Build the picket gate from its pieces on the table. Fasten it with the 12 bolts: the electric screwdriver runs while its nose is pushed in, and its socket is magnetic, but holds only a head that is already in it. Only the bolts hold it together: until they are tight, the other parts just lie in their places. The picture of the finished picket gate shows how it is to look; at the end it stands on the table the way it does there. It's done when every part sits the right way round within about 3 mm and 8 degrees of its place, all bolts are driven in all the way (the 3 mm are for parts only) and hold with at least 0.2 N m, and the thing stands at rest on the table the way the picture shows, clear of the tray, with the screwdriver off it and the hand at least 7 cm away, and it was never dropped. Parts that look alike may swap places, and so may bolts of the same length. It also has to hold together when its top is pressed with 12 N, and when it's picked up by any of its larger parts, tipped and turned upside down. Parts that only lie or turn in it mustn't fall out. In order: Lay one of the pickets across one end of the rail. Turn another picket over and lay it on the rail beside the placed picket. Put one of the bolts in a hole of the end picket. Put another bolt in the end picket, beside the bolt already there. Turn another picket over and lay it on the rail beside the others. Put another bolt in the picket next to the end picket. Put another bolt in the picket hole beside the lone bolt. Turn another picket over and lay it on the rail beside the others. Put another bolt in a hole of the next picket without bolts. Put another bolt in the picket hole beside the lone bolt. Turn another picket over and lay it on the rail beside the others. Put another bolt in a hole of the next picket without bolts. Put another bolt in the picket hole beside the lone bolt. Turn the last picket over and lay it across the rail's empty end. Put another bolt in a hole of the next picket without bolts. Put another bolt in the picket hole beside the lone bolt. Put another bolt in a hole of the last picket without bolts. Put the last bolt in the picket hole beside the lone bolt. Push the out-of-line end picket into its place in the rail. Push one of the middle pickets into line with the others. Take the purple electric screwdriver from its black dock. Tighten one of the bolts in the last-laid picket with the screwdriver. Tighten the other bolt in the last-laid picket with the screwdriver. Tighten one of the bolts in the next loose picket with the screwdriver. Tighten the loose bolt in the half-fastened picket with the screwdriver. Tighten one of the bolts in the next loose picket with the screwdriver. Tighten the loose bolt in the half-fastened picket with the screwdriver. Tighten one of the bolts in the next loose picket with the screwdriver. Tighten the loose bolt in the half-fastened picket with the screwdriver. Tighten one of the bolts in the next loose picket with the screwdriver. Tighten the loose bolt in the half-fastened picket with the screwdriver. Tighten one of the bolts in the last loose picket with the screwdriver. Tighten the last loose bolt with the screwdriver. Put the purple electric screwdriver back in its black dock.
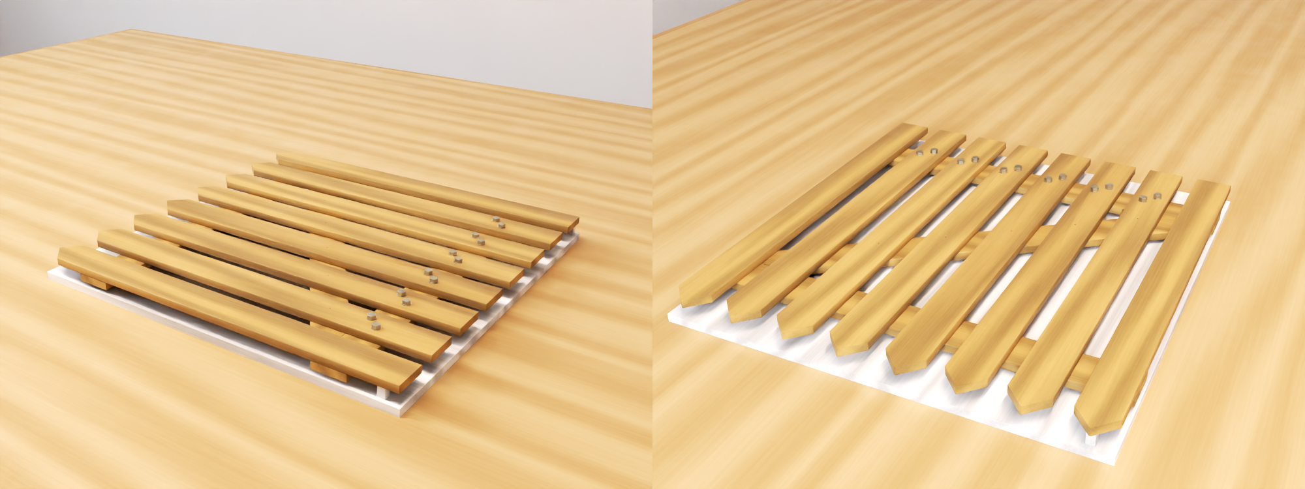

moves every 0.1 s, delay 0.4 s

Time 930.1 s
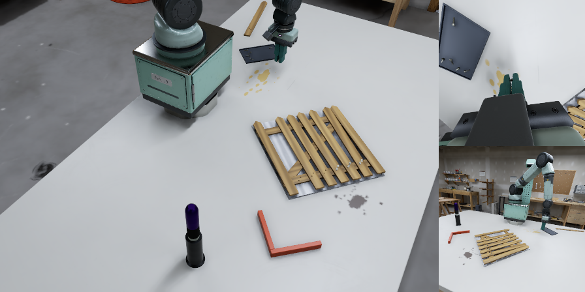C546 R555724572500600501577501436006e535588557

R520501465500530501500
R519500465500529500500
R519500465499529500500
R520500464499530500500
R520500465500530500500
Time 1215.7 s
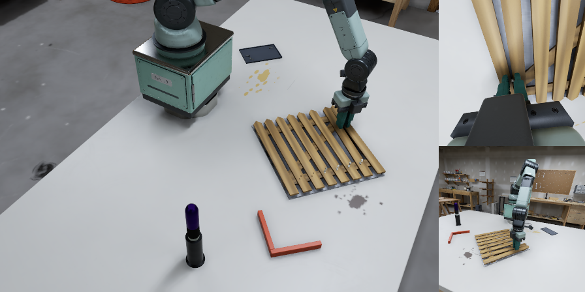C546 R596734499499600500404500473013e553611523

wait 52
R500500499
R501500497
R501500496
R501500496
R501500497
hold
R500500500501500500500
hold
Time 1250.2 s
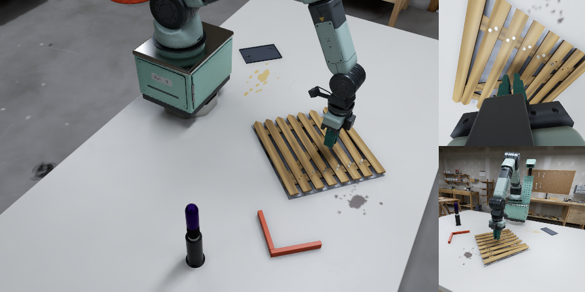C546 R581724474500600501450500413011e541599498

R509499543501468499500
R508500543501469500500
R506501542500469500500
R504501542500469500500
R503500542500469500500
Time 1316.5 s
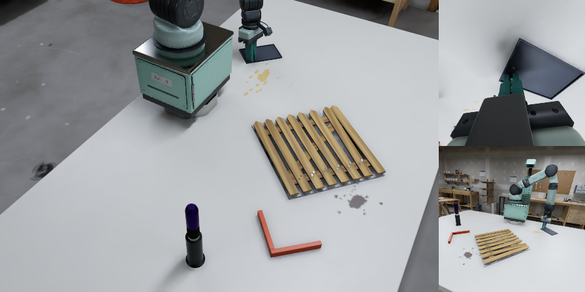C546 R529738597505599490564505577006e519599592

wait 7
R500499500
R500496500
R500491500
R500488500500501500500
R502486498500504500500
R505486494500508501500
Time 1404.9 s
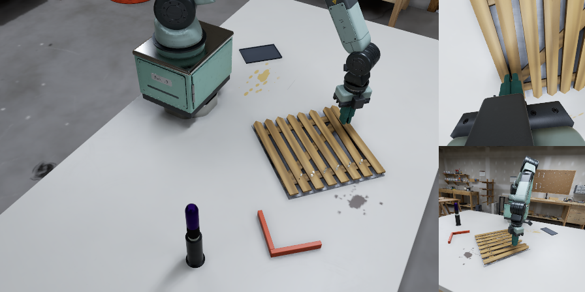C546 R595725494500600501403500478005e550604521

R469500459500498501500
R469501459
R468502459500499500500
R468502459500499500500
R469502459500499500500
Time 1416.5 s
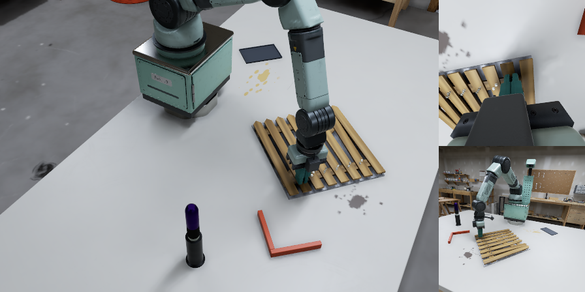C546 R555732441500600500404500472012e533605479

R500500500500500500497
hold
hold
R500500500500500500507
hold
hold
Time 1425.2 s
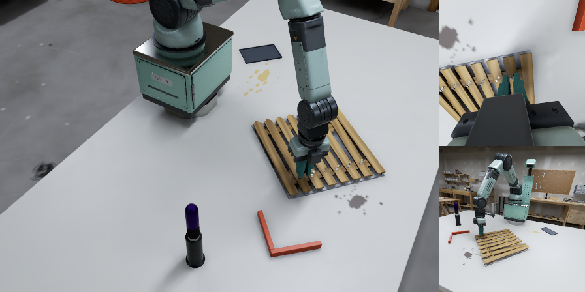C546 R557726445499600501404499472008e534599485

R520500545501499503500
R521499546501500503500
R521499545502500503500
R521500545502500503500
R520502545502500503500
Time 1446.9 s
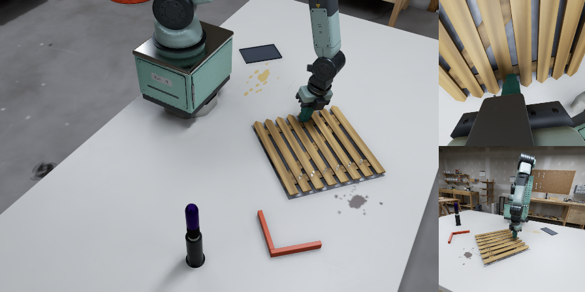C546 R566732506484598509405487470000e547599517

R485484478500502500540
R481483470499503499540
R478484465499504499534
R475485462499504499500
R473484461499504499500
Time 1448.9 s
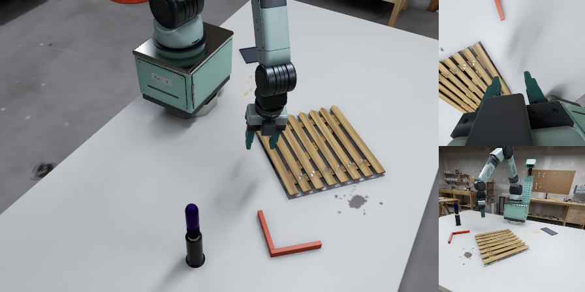C546 R523701443493600507400493493052e512577486

R474485461498504499500
R473484460498504499500
R473484460498504499500
R473485461499504499500
R473485462499504498500
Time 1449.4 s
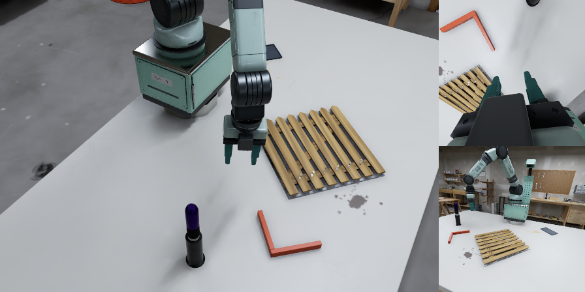C546 R507691420495600505400495501052e501577476

R473485462498504498500
R474485461498504499500
R477488464498503499500
R480492470498503499500
R486500480
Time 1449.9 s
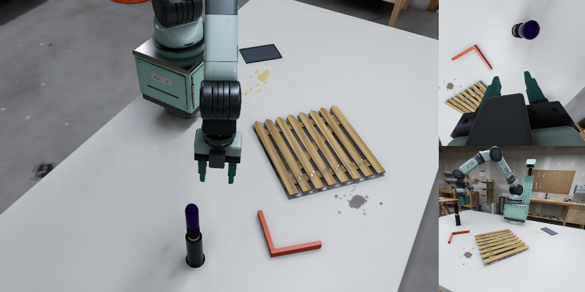C546 R493682399498600503400498509052e493582467

R492507488
R497509494500501500500
R499508498
R500505500
hold
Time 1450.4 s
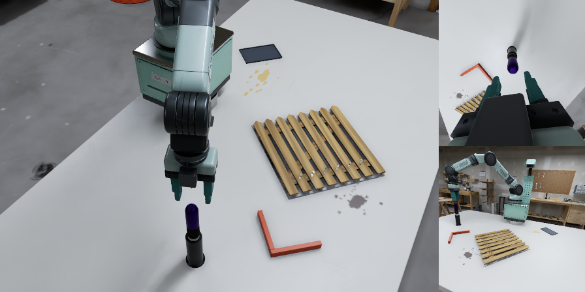C546 R483678385500600500401500514052e488588460

hold
hold
hold
hold
hold
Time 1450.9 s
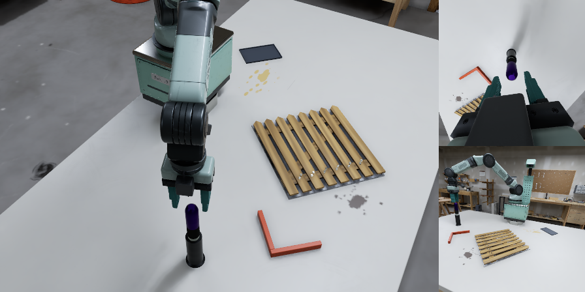C546 R482682383500600500401500514052e487591458

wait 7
R500503500
R501507499
R500515499
R499522499
R499527500
R500528500499499500500
R500528500
R499527500
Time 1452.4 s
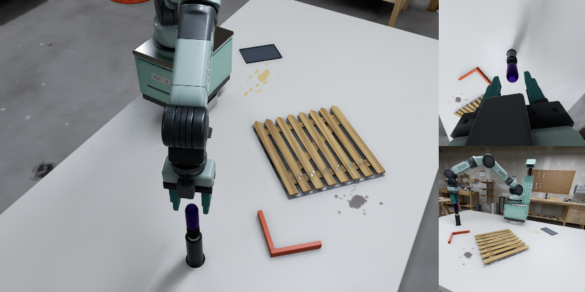C546 R482685383500600500401500514052e487592457

R500520500
R501512500
R502506500
R501502500
hold
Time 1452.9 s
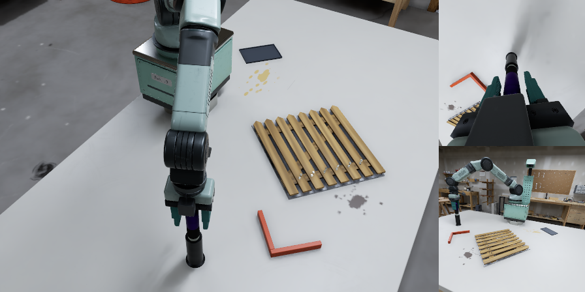C546 R482699383500600500401500514052e488598453

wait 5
R500500500500500500460
R500500500500500500460
R500500500500500500460
R500500500500500500460
R500500500500500500469
hold
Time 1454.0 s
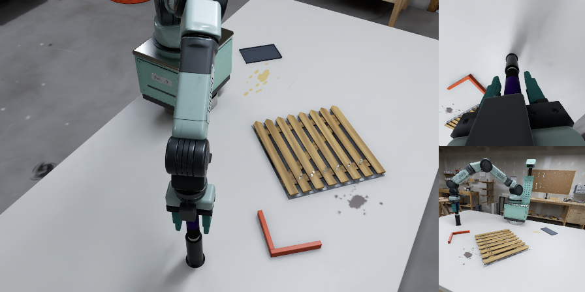C546 R482703383500600500401500514051e488600452

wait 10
R500497500
R500493500
R500485500
R499478500
R499472500
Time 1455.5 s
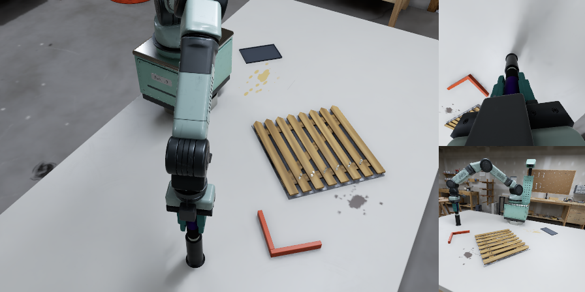C546 R482703383500600500401500514029e488600452

R499468499
R499467499
R500467500
R500467501
R501467501
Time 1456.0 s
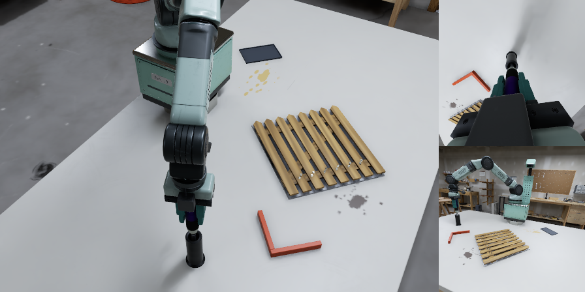C546 R482693383500600500401500514029e488596454

R503470503
R507476506500498500500
R515483511500495500500
R523492518501493500500
R530501524501491500500
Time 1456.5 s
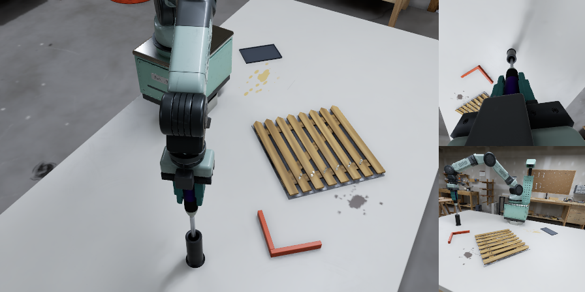C546 R482675384500600500401500514029e487587460

R533507526500489500500
R535509528500488500500
R536509529501488500500
R538509530501488500500
R538509530501488500500
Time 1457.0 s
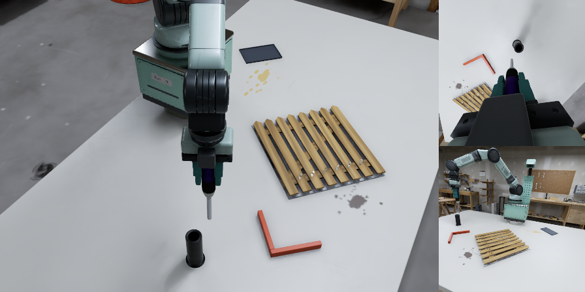C546 R495672393500600500400500500029e492580468

R539509530500488500500
R538509529500488500500
R537510529501488500500
R536510530501488500500
R537510531500488500500
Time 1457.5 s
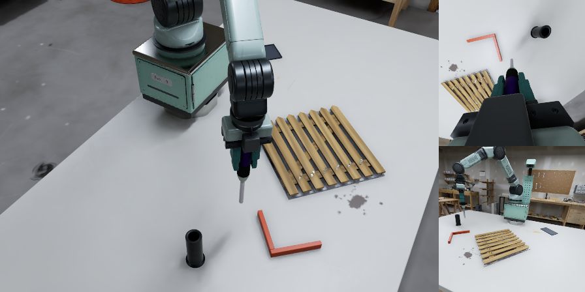C546 R513676408500600501402500480029e497577475

R535508529500489500500
R537509530501488500500
R536510528500488500500
R536510528500489499500
R536510528500489499500
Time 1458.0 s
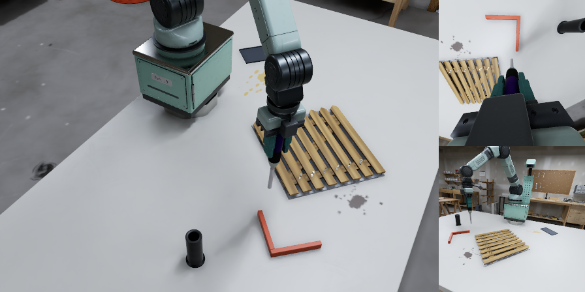C546 R534682425499600501410500457029e506575483

R533511525500489500500
R528513522500491500500
R519514515501494500500
R511514509501496500500
R504512503
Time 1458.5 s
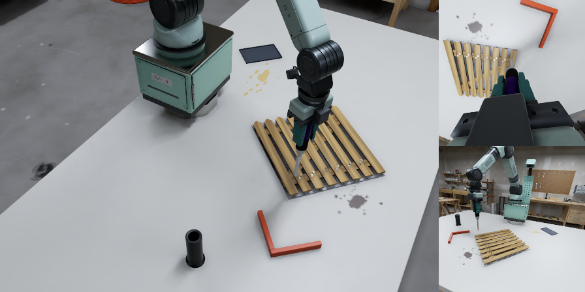C546 R553688439499600500421500439029e515577488

R502508501
R500504500
hold
hold
hold
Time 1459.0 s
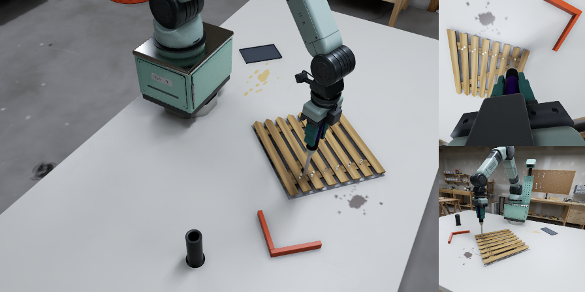C546 R558695444499600501425500434029e519580488

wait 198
R498500502
R496501504499500500500
R495501504
R495501504
hold
hold
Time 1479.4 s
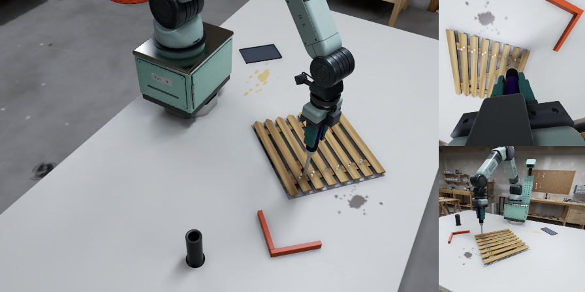C546 R558696444499600501425500434029e519581487

hold
hold
R499499500
hold
hold
hold
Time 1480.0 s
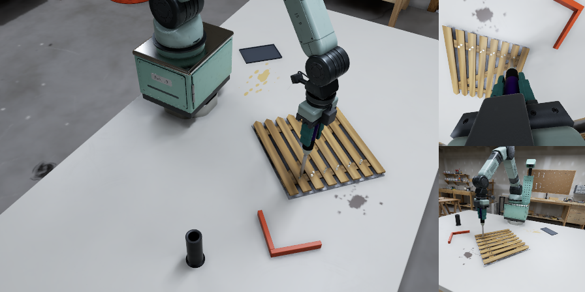C546 R556696446499600500425500434029e519580488

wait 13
R501499500
hold
R501499500
hold
hold
hold
hold
hold
hold
hold
hold
R500501500
R500503500
R500504500
R500504500
R500505500
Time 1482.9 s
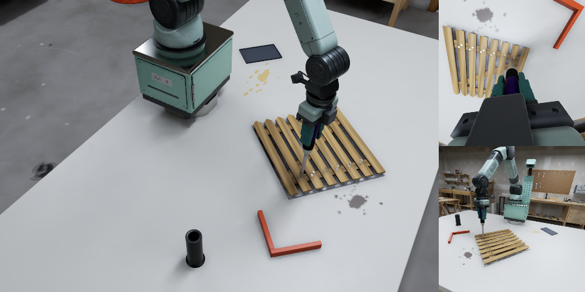C546 R556696446499600500425500434029e519580488

R500503500
hold
R500503500
hold
R500503500
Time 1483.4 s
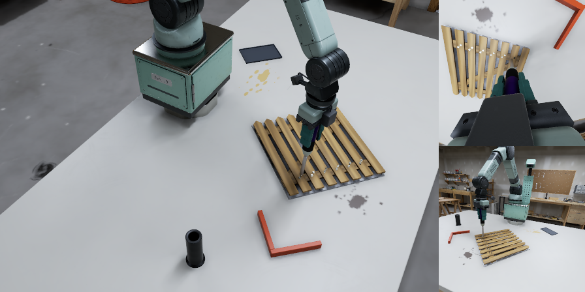C546 R556697446499600501425500434029e519581488

hold
R500503500
hold
R500504500
hold
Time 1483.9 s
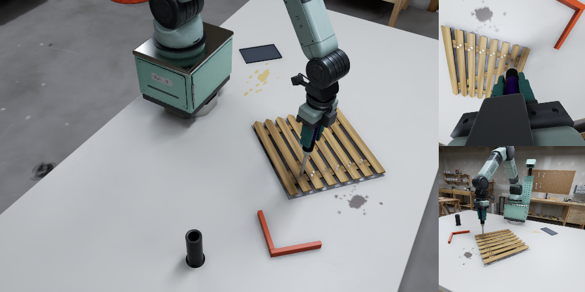C546 R557698446499600501425500434029e519581488

R500503500
hold
hold
R500503500
hold
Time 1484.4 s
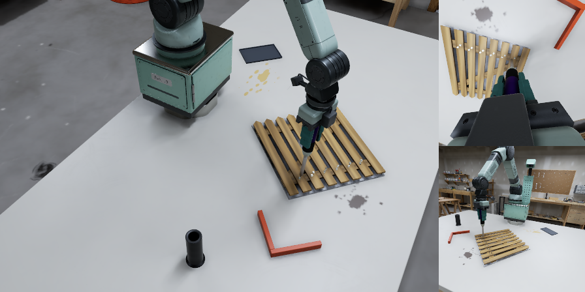C546 R557698446499600501425500434029e519581488

R500504500
hold
R500503500
hold
hold
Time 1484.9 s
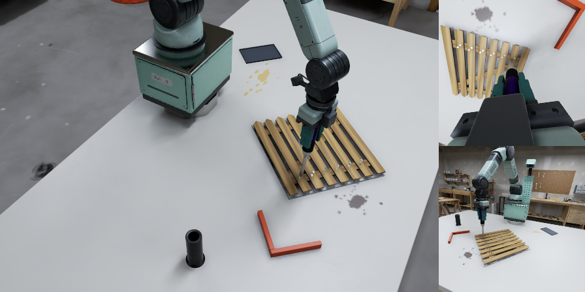C546 R557698446499600501425500434029e519581488

hold
R500503500
hold
hold
hold
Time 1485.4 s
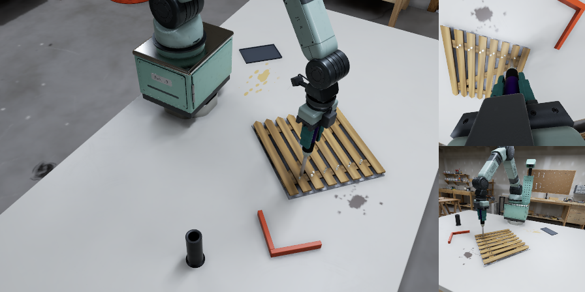C546 R557698446499600501425500434029e519581487

hold
hold
hold
hold
hold
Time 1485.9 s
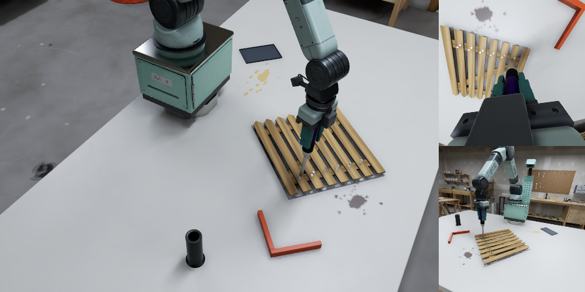C546 R557699446499600501425500434029e519581487

hold
hold
hold
hold
hold
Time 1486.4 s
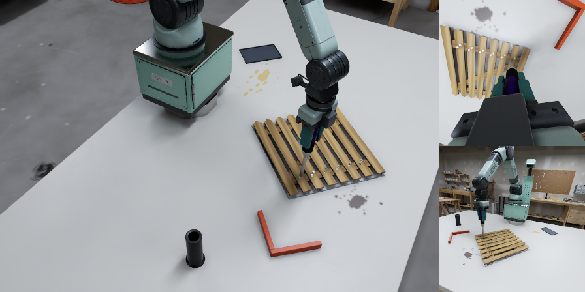C546 R557699446499600501425500434029e519581487

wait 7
R500503500
R500504500
R500505500
R500505500
hold
R500504500
R500505500
hold
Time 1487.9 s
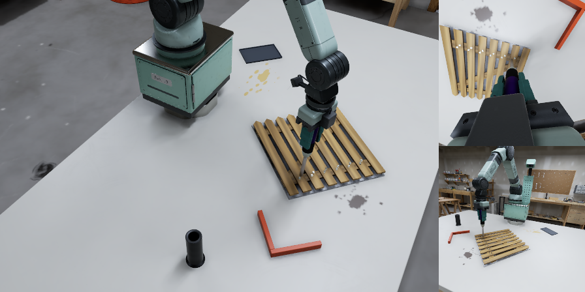C546 R557699446499600501425500434029e520581487

hold
R500505500
hold
hold
hold
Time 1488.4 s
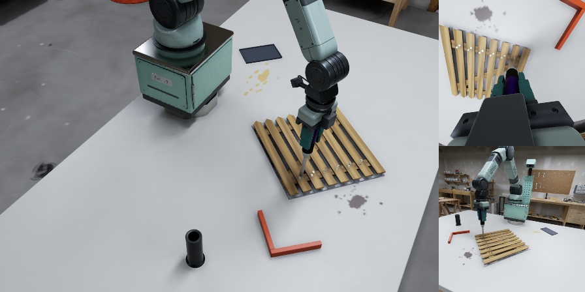C546 R557699446499600501425500434029e520582487

R500505500
hold
R500505500
hold
R500506500
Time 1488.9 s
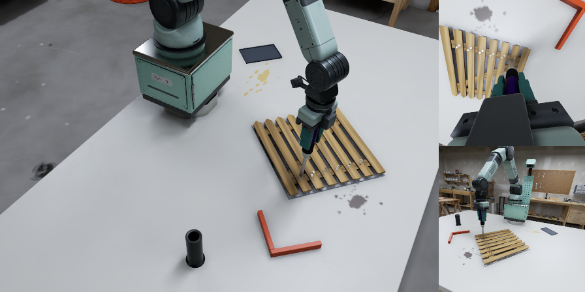C546 R557700446499600501425500434029e520582487

hold
R500505500
hold
hold
hold
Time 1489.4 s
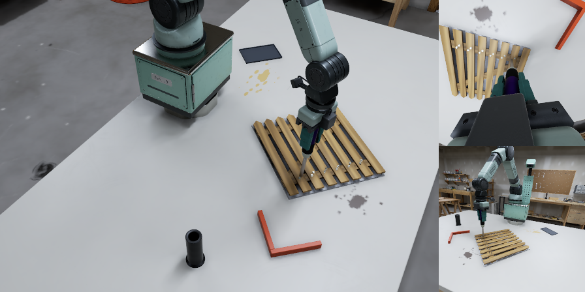C546 R557700446499600501425500434029e520582487

R500505500
hold
R500506500
hold
hold
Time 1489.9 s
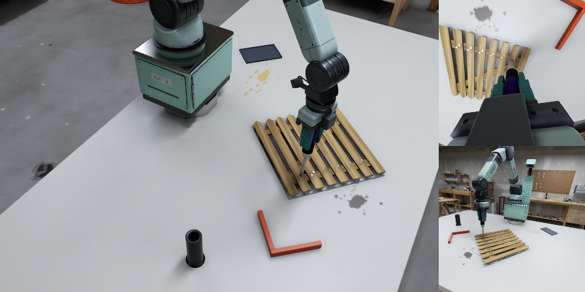C546 R557700446499600501425500434029e520582487

hold
hold
hold
Re498502495
hold
hold
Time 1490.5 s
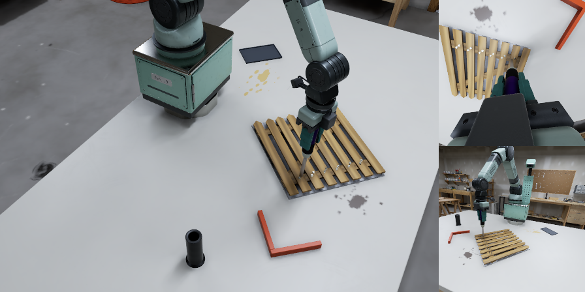C546 R557700446499600501425500434029e520582487

hold
hold
hold
hold
hold
hold
